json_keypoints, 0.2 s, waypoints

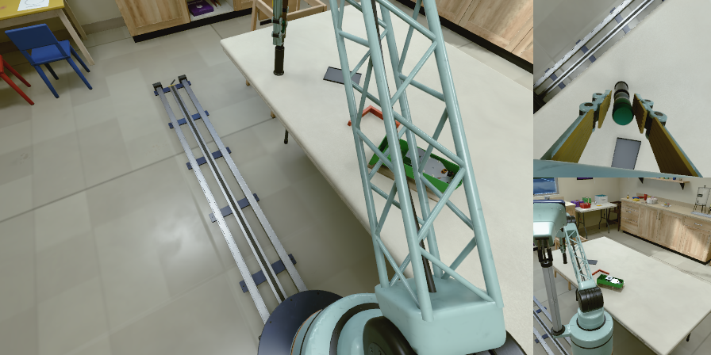R 1044 206 162, 1 0 -100, 96 -28 1, 48. Base. Head 2 57. Camera 51 213 663, 55 2 -84, 4 -100 0
{"arm": {"points": [1042.1, 206.1, 282.0, 1011.4, 215.3, 161.5, 1076.3, 196.6, 162.5]}, "base": [0.0, 0.0, 0.000], "head": [0.043, 0.989]}

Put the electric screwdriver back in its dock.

{"arm": {"points": [1044.2, 206.0, 349.9, 1012.3, 215.6, 229.7, 1077.3, 196.8, 230.0]}, "base": [-0.3, 0.0, 0.001]}
